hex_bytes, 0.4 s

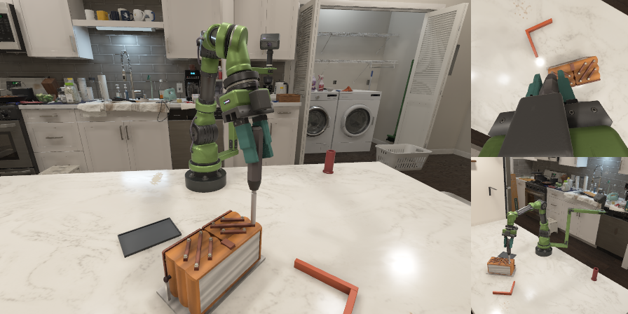R 46 142 423, 24 94 -26, -73 0 -68, 33. Camera 417, 0 33 94, 100 0 0

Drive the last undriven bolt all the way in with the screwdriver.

81E7F47AE8237EC7B0FE9
